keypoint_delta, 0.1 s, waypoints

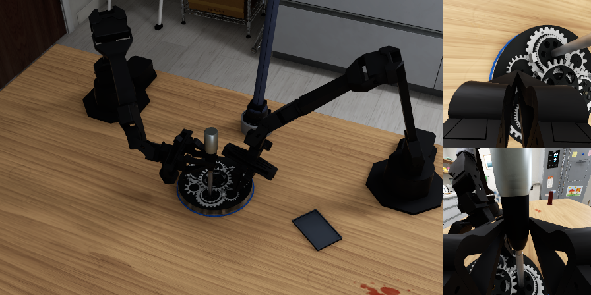R -42 1072 1105, 95 3 -31, -31 2 -95, 29. L 23 1193 1120, -38 88 -28, -86 -23 45, 0. Camera 1231, -1 68 73, 100 1 0

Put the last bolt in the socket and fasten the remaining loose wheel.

R500501500497499491503499509 L499499499502502502502502502
